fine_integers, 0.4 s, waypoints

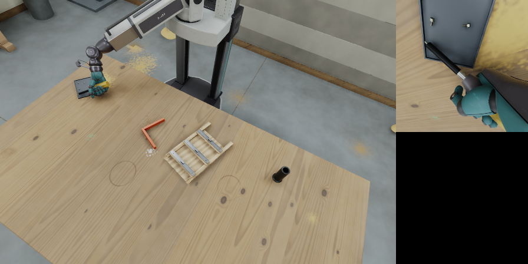R 693 -197 48, 87 49 -10, -18 11 -98, 0, tips 36 64 102, 19 31 73, 6 29 74, -9 26 68, -21 27 68. Base. Camera 1121 610 943, -50 -21 -84, -49 87 7
69338,-19749,4753,-13917,10025,-6546,0,3601,6397,10201,1947,3134,7349,554,2854,7381,-863,2597,6839,-2051,2716,6847,0,0,0

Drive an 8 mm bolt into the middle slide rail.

69069,-19516,6153,-13992,9961,-6500,0,3370,6565,10114,2012,2980,6459,554,2955,7380,-751,2898,5539,-1696,2698,5050,-2,-5,1
